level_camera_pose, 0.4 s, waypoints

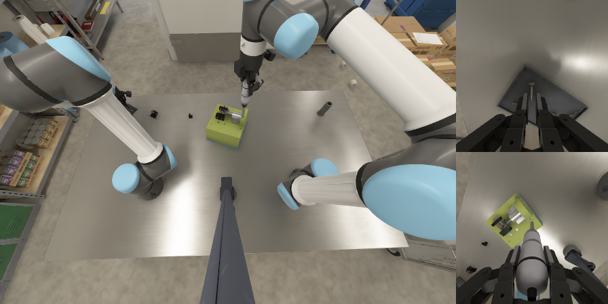R 73 445 456, 0 100 -1, 53 -1 -85, 34. L -660 788 650, 1 100 -1, 8 -1 -100, 10. Camera 840, 0 92 39, 100 0 0
R518611364500600499553499415034 L335697413501600499508499400010

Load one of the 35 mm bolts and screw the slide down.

R518611364500600499553499415025 L336703413500600504507504400010
